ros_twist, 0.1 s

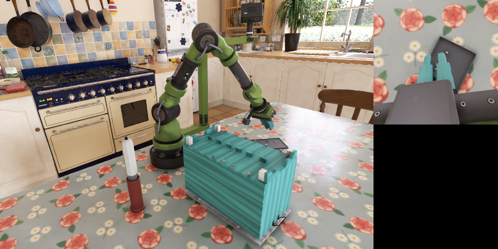R 180 427 85, 5 58 -82, 100 3 8, 9. Camera 718 -415 500, -75 53 -39, 59 80 -5

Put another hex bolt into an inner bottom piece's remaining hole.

twist: {linear: {x: 0.001, y: -0.016, z: -0.073}, angular: {x: 0.23, y: 0.16, z: -0.35}}
gripper: {position: 0.010}
